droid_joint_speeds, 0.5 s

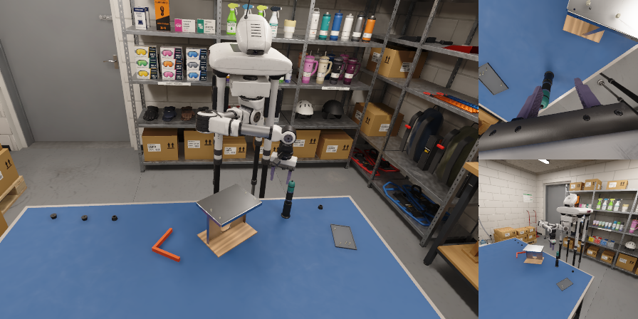R joints 47 99 -85 121 -80 91 99, 635 100 1005, 0 -2 -100, -41 -91 2, 62. Torso joints 685. Base. Camera 1649 -239 1700, -86 12 -50, 10 99 7

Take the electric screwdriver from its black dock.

[-0.31, -0.02, -0.02, 0.02, -0.03, -0.02, -0.42, 0.44, 0.000, 0.000, 0.000, 0.000]
